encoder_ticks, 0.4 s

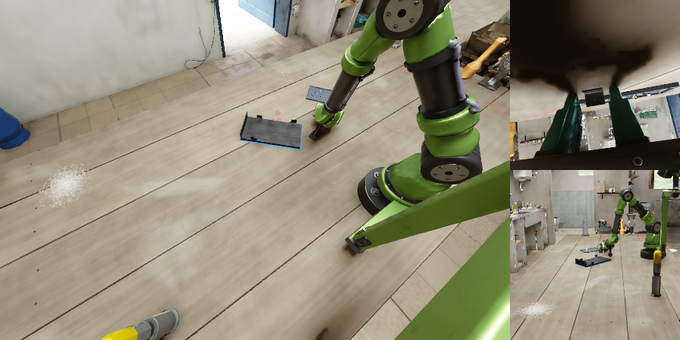R joints -29 39 -21 135 -115 47 162, 365 -110 19, 41 -71 -57, 87 49 0, 33. Camera 37 463 531, 43 -28 -85, -55 -84 0
1714,2495,1809,3584,743,2582,3896,33

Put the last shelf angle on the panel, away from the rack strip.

1777,2402,1803,3572,852,2456,3746,33
